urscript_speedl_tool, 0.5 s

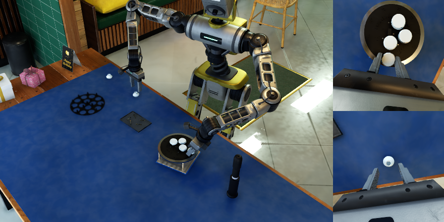R -185 1224 1703, 0 100 0, -67 0 74, 54. L 102 1191 1167, -34 91 23, 57 0 82, 36. Base. Camera 1280, -1 64 77, 100 1 0

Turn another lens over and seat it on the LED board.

speedl(in_tool([0.000, 0.000, 0.000, 0.00, 0.00, 0.00]), a=5) # right
rq_move(130) # right
speedl(in_tool([0.001, 0.001, 0.002, 0.00, 0.00, 0.00]), a=5) # left
rq_move(137) # left
set_base([0.000, 0.000, 0.000])
